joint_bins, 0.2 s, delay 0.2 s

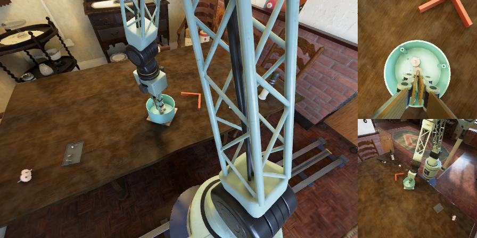R joints -10 25 134 -24 17 -82, 590 60 86, 11 -11 -99, -90 -43 -5, 3. Torso joints 7. Base. Camera 48 180 669, 56 -25 -79, -41 -91 0

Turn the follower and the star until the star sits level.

130 129 124 143 132 145 0 128 128 128 128
